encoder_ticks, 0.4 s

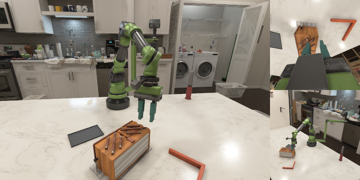R joints 14 24 -17 94 -18 66 -152, 396 -231 158, 4 -15 -99, 97 25 0, 34. Camera 634 -599 417, -59 74 -33, 78 62 0
2206,2319,1854,3120,1848,2803,319,34

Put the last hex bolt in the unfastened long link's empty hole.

2189,2249,1861,3272,1833,2511,242,34
